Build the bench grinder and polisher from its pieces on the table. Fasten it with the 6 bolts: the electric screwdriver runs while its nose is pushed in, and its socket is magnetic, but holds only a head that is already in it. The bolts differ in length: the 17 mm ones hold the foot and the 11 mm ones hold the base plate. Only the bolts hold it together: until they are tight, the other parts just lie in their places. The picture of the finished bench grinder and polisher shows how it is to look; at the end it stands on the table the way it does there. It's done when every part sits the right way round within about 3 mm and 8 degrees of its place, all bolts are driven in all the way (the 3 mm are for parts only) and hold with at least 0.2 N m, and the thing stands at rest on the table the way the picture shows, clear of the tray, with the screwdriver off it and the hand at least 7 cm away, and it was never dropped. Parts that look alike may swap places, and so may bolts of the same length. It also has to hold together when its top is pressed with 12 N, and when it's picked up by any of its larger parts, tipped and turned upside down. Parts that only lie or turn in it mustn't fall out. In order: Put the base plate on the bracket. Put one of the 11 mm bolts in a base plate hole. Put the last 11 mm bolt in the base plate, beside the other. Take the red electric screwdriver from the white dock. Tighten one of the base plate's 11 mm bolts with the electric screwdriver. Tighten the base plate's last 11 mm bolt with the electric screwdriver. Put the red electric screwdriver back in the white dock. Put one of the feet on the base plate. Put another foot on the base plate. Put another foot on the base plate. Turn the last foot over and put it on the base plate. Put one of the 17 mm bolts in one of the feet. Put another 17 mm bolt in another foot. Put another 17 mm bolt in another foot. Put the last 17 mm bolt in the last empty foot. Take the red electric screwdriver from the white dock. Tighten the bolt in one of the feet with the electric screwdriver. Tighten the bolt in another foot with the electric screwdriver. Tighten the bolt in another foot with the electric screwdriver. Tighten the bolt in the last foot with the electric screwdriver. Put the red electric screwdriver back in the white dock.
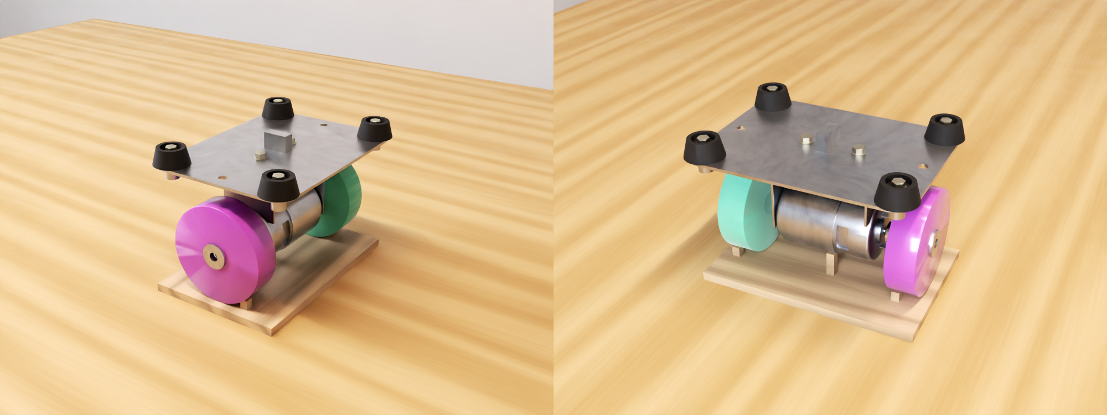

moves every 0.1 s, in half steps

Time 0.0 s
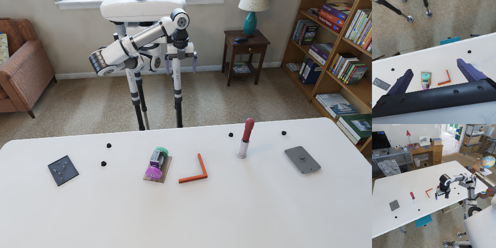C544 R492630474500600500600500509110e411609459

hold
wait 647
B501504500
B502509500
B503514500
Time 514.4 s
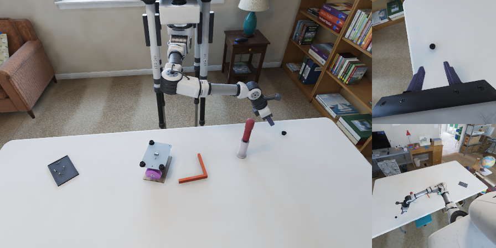C544 R608688452558581506508502400048e484628448

R590544502501486480500
R580548503501484480500
R566550504501486480500
R548548505501488482500
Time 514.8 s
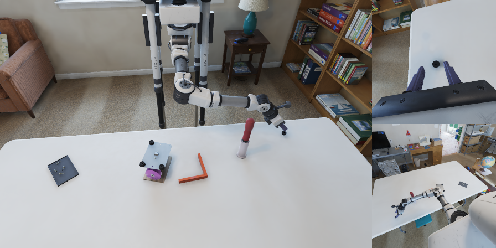C544 R625699453568572514519501402048e496642450

R530540504503490486500
R516528501503494490500
R506516498
R500508498
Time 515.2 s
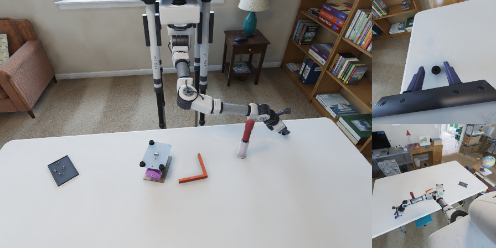C544 R630705454572567519524501403048e499650452

hold
hold
R500500500
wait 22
R500500500500500500487
R500502500
R500504500
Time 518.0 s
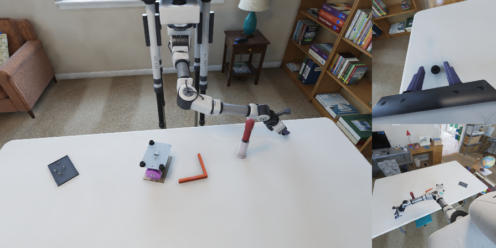C544 R630706454572567519524501403048e499651453

R500510500
R502516502
R502520502
R502520500
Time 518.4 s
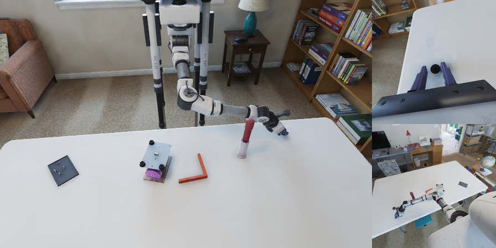C544 R630709454572567519524501403035e499652453

R500516498
R500510500
R500506500
R500504500
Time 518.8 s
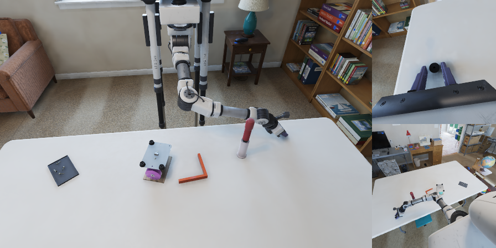C544 R630711454572567519524501403035e500654454

hold
R500502500
hold
hold
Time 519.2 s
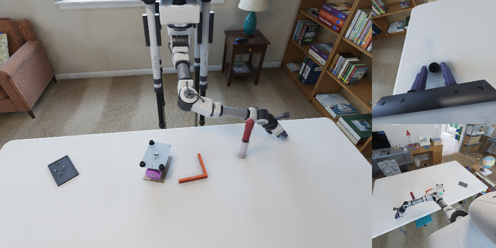C544 R630712454572567519524501403035e500654454

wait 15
R500500500500500500465
hold
hold
hold
hold
hold
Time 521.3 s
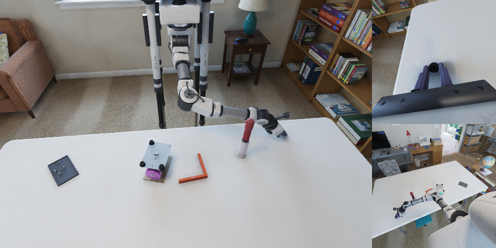C544 R630712454572567519524501403024e500654454

hold
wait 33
Re495522508
Re493546520
Re494556526
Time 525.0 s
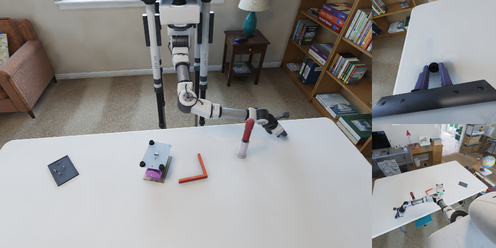C544 R630712454572567519524501403024e499659456

R500500500e498556530
Re500556532
Re504554532
Re504538524
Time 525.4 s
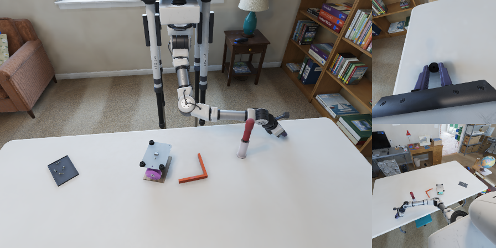C544 R630712454572567519524501403024e499671462

hold
hold
hold
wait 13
R500500500500500502500
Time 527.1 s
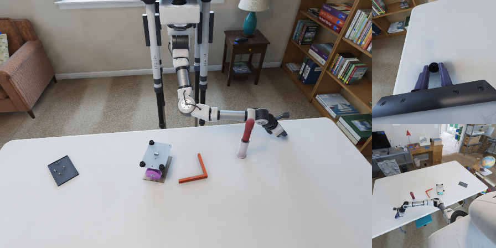C544 R630712454572567519524501403024e500673464

R498500500498500504500
R498498502497498510500
R496496504497498516500
R494496506494498524500
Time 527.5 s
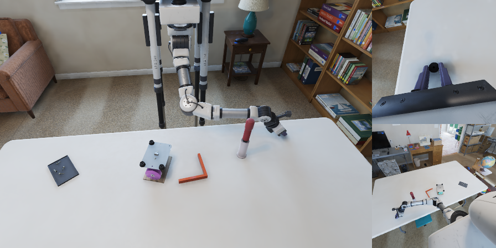C544 R629711455566573518525501403024e501669462

R492496505492498530500
R492494505490500535500
R492494505489500537500
R492496505491498538500
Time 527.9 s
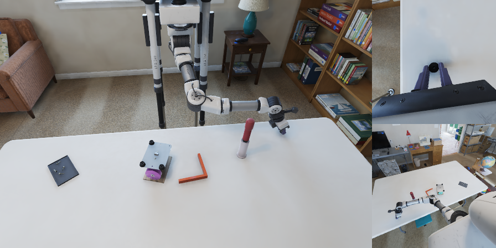C544 R627710456544589512525501403024e510658457

R491498507492498536500
R491498507490498535500
R492498505489498537500
R492498505489498537500
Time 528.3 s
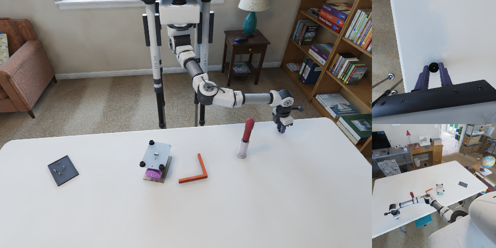C544 R626710457518598506526501404024e523648457

R491498507489498537500
R491498507490498535500
R492500505490498535500
R492502505489498537500
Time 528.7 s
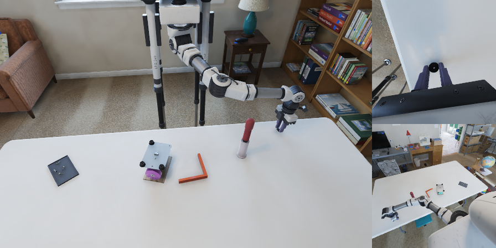C544 R624710459491600498528501404024e537641463

R492502505489498537500
R492502505490498535500
R492502505490498533500
R494504506490498529500
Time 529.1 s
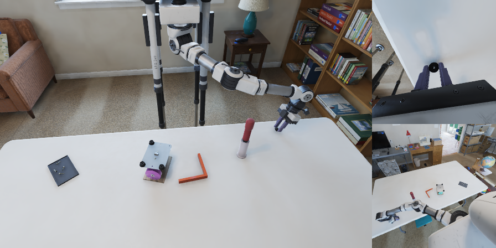C544 R622710460465593491528501404024e552638474

R496504506490498523500
R496502504493498516500
R498502502497500510500
hold
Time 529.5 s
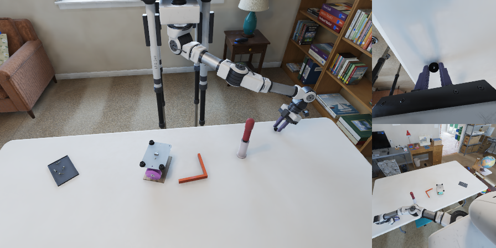C544 R621711460456589487529501404024e560639482

R500504500
hold
R500502500
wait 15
R500500500500500500515
R500500500500500500509
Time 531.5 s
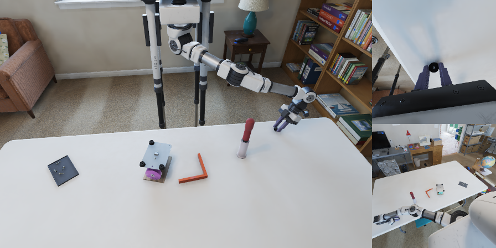C544 R621711460455589487529501404024e560639482

hold
hold
hold
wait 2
R500500500500500498500
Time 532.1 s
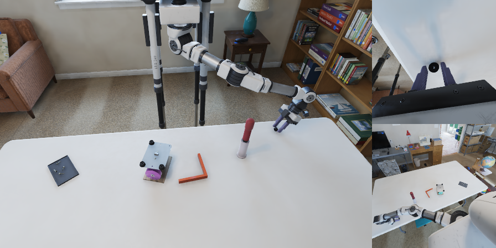C544 R621711461456589487529501404033e560639482

R500502500500500496500
R500500500503500490500
R500500500505500484500
R500498498508500476500
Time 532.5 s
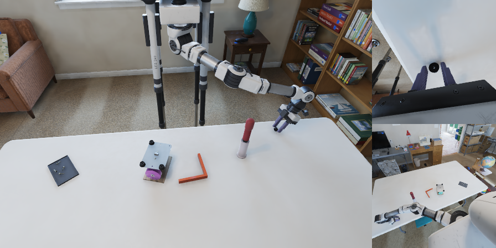C544 R621711461462592489529500404033e556639477

R500500500510500471500
R500500500510500467500
R500500500512500467500e425520449
R500500500512500467500
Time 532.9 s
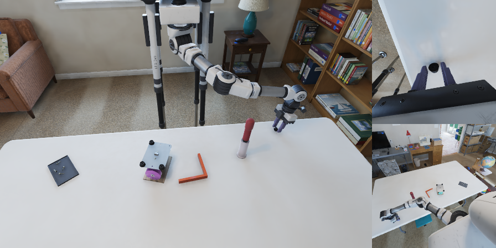C544 R621711461485599496529501404033e541641465

R500500500510500465500
R500498500510500465500
R500498500512500465500
R500500500512500467500
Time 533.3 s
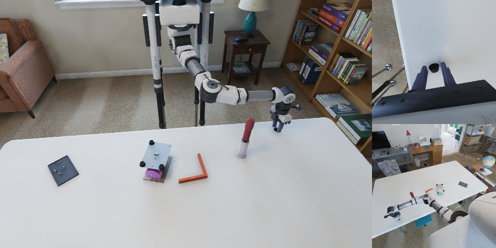C544 R621711461511599504530501405033e525646457

R502500500512500465500
R502500502512500465500
R500502500510500465500
R500502500510500467500
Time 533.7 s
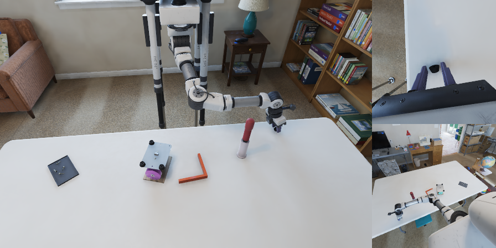C544 R621711461537592512530501405033e510655456

R500500500512500467500
R502498502512500465500
R502500500510500465500
R500502500510500465500
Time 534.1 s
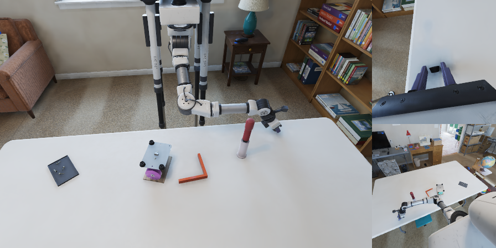C544 R622711461559579519530501405033e497666459

R500502500510500465500e455562539
R500502500510500467500
R500502500510500469500
R500502498510500475500
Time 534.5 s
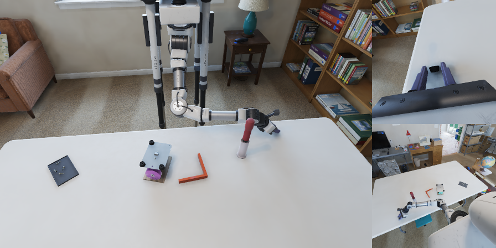C544 R622711461576560525530501405033e489678467

R502500500507500480500
R502500502503500486500
R500502500503500492500
R500504500
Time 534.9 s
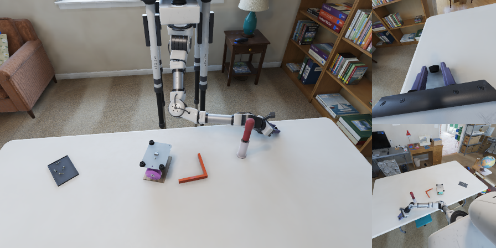C544 R622711461582550527530501405033e487683472

hold
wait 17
R500500500500500500467
hold
hold
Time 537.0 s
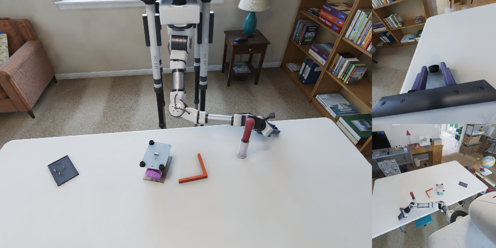C544 R622712461582550527530501405033e487683472

hold
hold
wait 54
R498498500
R494492500
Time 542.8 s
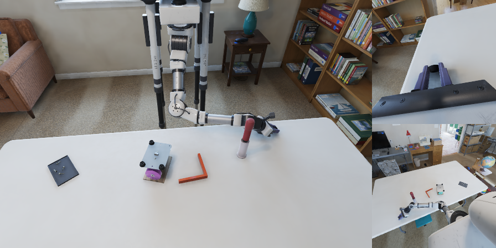C544 R622711461582550527530501405024e487683472

R486488499498502504500
R470484498497506508500
R450484497497510512500
R432484497497514518500
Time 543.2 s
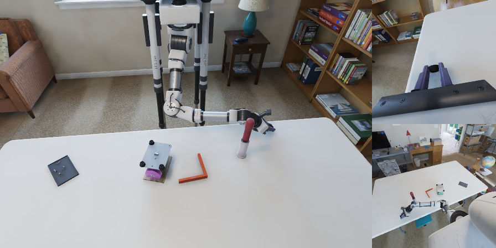C544 R613708460580556521525501403024e481682471

R416484494495518522500e434486504
R406486494494518526500
R400488491496520528500
R397488487498520528500
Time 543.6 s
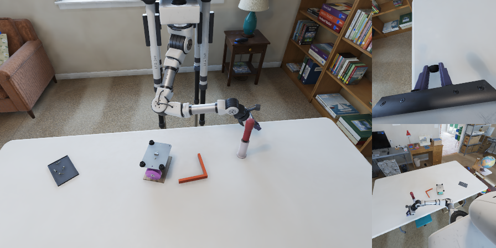C544 R593705459571570507510501400024e466678472

R395488483498520528500
R395488481500522530500
R397488479502522530500e448466500
R397486475502522530500
